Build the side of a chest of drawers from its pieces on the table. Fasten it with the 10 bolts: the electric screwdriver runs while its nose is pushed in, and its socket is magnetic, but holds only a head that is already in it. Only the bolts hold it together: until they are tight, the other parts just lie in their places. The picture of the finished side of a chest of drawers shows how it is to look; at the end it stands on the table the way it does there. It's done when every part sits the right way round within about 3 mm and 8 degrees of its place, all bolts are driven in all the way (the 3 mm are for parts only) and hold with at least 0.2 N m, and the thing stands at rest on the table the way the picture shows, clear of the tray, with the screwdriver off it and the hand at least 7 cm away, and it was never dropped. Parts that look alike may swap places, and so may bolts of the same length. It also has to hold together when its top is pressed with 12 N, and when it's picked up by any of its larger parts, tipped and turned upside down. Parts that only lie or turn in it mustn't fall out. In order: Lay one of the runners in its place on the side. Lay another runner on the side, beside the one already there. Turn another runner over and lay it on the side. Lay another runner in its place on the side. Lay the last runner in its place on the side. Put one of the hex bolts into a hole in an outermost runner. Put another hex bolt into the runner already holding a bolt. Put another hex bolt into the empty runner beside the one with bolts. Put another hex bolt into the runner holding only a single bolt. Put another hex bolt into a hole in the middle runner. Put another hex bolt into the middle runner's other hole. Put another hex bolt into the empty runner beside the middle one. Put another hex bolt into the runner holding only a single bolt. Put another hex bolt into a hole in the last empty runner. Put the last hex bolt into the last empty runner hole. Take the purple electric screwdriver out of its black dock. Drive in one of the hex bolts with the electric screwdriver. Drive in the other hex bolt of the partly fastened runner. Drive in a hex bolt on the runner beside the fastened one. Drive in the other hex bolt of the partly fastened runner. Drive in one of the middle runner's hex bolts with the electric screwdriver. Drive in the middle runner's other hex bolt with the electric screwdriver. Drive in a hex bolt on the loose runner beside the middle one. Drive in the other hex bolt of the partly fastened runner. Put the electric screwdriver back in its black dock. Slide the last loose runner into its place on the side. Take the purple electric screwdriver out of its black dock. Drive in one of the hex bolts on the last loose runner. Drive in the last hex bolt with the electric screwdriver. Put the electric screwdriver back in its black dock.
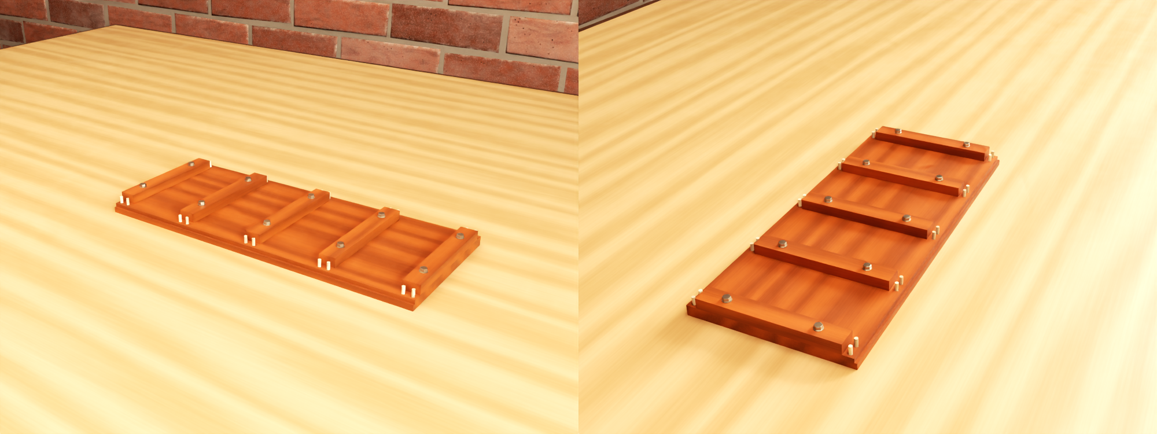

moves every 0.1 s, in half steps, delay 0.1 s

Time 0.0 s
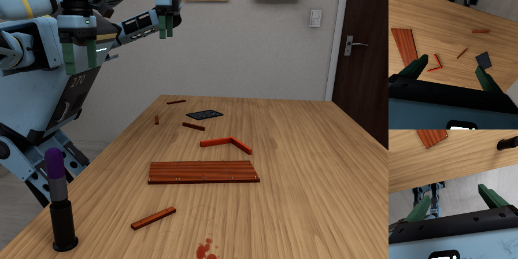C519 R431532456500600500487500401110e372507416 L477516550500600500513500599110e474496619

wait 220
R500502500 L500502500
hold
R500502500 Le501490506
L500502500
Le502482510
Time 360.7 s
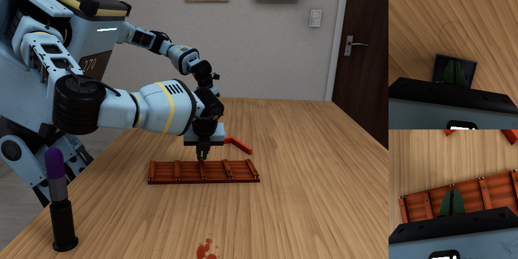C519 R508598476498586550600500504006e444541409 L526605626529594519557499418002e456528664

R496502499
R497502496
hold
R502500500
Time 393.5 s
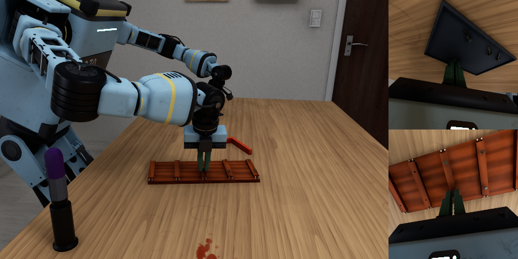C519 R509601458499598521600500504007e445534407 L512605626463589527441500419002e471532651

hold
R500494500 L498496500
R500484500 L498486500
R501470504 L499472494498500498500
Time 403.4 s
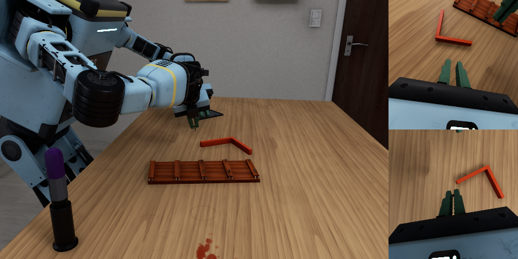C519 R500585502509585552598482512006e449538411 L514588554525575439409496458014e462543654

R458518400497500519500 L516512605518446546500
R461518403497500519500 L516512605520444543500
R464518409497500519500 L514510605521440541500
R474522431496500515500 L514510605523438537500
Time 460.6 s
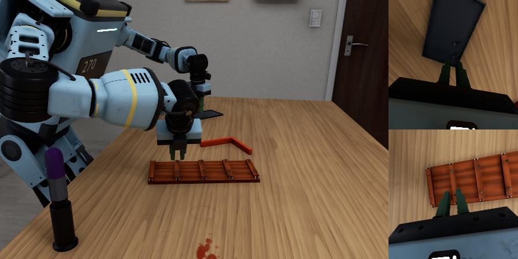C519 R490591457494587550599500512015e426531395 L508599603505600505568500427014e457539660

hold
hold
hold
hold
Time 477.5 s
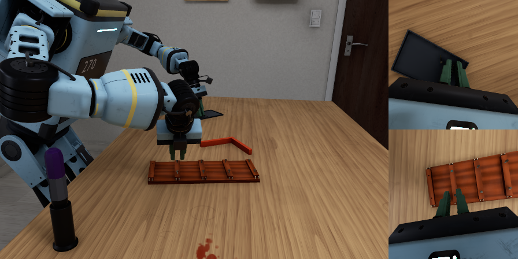C519 R490591457494587550599500512015e426531395 L511605605527594478437500422011e444531670

L500504500
L500502502500500500489
hold
hold
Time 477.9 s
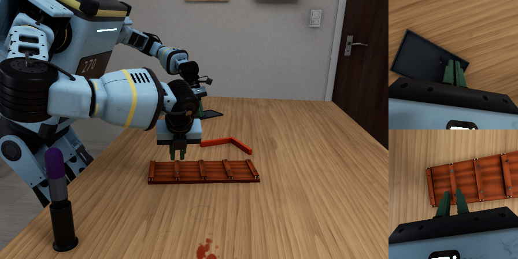C519 R490591457494587550599500512015e426531395 L511605605527594478437500422002e444531670

hold
hold
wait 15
R501498506500502500500 L500494500
R504496513500504498500 L500484498500498500500
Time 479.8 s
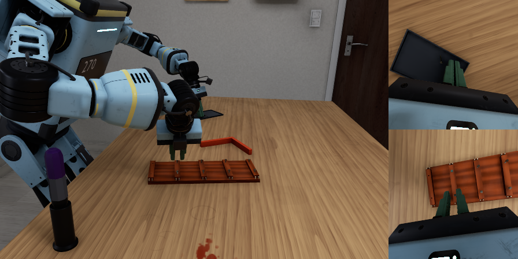C519 R490591458494587550599500512015e426531395 L511605605527594478437500422002e444531670

R510492533499506494500 L501468492498494502500
R513488553499508492500 L499460480493488505500
R516484568498512490500e524500512 L502468453482474511500e517500493
R519484574498514488500 L504480426470460517500
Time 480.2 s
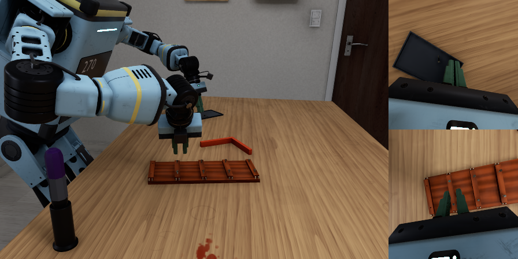C519 R493588468502587549600495505015e430531397 L511598600525593475446492416002e446530669

R519484576498514488500 L504488408466448526500
R517484574498514490500 L501490400463442531500
R517482574498516490500 L502486396463442533500
R517482576498516488500 L502486396464442537500
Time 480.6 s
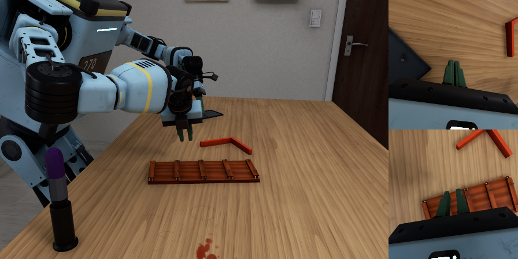C519 R497585484514587547599487495015e437534402 L511595579519589459487461409002e453538662

R517482576498514488500 L504486396464444541500
R517480574500514488500 L502488396467446542500e538542449
R519482574500514488500e550510542 L503486398469446546500
R519482576500514488500 L503484398470446548500
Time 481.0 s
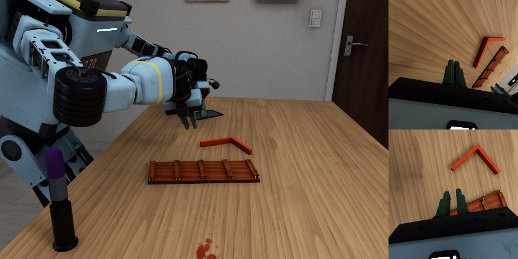C519 R501581501527586544596478484015e447537410 L512592557511582444538445426002e462548651

R519482576500514488500 L503484398470448550500
R517482574500514488500 L503486398472452551500
R516482568500514490500 L502486406474458551500
R517486562500512490500 L502488418480464546500
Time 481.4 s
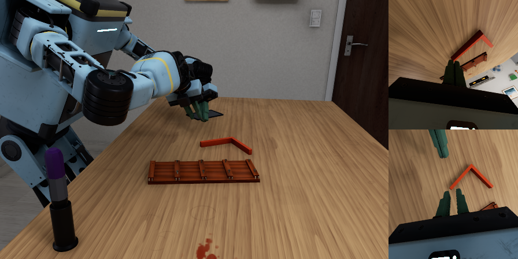C519 R505577516538583540592470474015e458540422 L512589535504572431579456458002e467558637

R514498546499508492500 L503492445487476531500
R513510530499504496500 L501496471493486515500
R509516519 L500498490497494507500
R508514511
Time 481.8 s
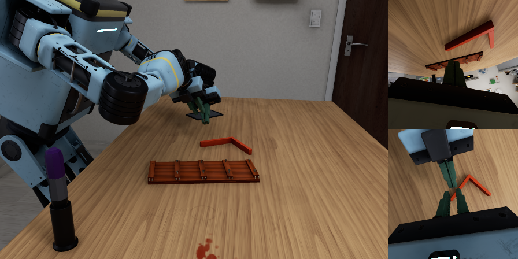C519 R508578524543582539590467471015e462543430 L512588527501568427590467471002e468561631

R505508503
hold
hold
hold
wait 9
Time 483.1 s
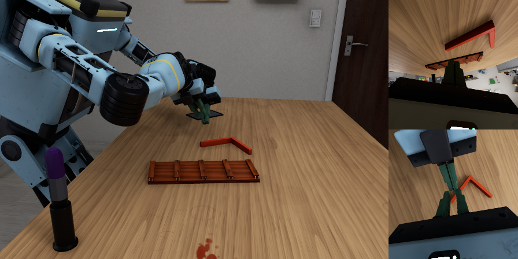C519 R508579524543582539590467471015e462543430 L512588527501568427590467471002e468560631

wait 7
R500502502
R503506504
R505512505
R510520509
R512524510
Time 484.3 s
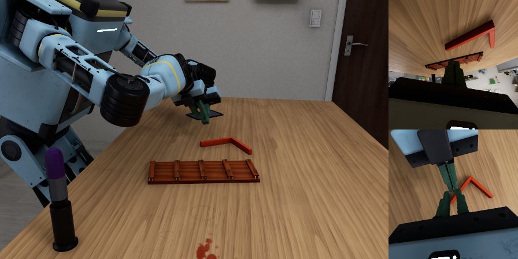C519 R510581526542582539590467471015e462544431 L512588527501568427590467471002e468560631

R510520509
R505510505
hold
hold
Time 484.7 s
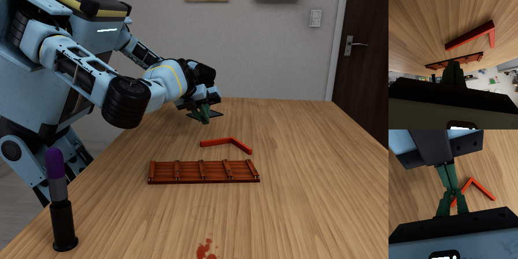C519 R511584527543582539590467471015e462546433 L512588527501568427590467471002e468560631

R500500500500502500485
hold
R500500500500500500500
R500500500
hold
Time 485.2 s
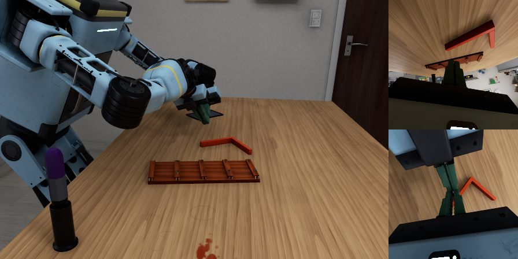C519 R511584527543582538590467471006e462546433 L512588527501568427590467471002e468560631

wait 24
L500500500500500500514
L500500500500500500508
hold
hold
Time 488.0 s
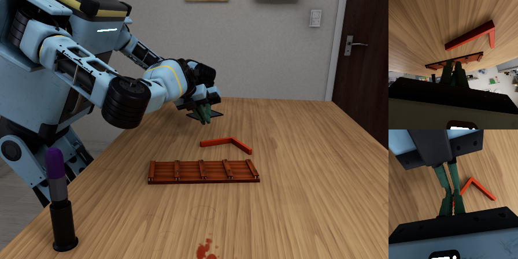C519 R511584527543582538590467471006e462546433 L512588527501568427590467471009e468560631

hold
R497494496 L501496506
R493488493 L500492514
R485490484498500502500 L501488528501502496500
R477496473497500507500e492486475 L501488542504506489500
R463504452496500511500 L500496561510514476500
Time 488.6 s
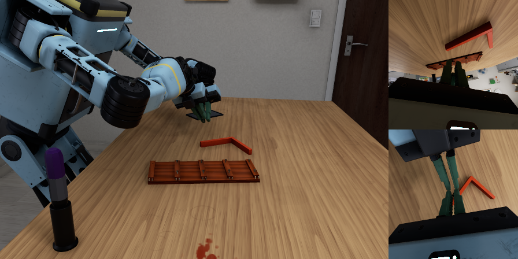C519 R509582524542583538590468471006e461544430 L513586532502569427589465470009e467558635

R450510433493500515500 L499506577518522462500
R442516421491500518500 L496514592524528453500
R437514417491500520500 L495514602528534449500e466454575
R437514417491498520500 L496514606530538450500
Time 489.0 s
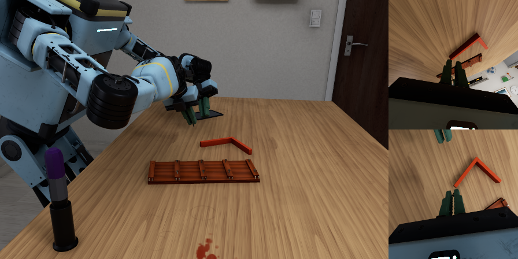C519 R498584510532589533593476472006e453541417 L512587549512576436569448450009e461551649

R439514415489498520500 L496510606532538452500
R438514413489500520500e447470442 L494512605535538455500
R437514415489500520500 L496514604537540457500
R439514417489500520500 L496514604540542459500
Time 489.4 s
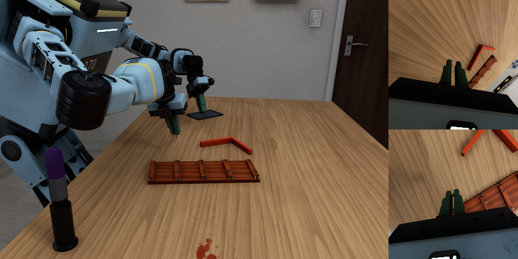C519 R484587492519594527596488474006e441536405 L511590572524584451530446422009e452540663

R441514419489500520500 L496512606542542462500
R452514435493500515500 L496510606543542464500
R468520455496500511500 L496512606543542468500
R481526475497500507500 L497512600542540473500
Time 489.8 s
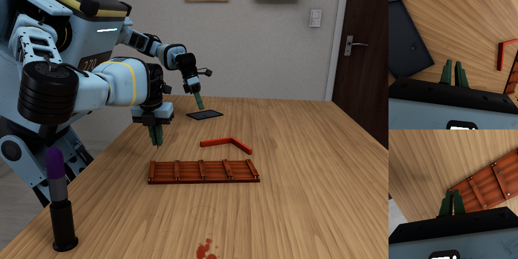C519 R473590477507597521597498474006e430532397 L511593595536588468489470405009e441528672

R494528491 L497510590541536477500
R500522498 L497514563530526485500
L498520537517514493500
R502504500 L501522516508506497500
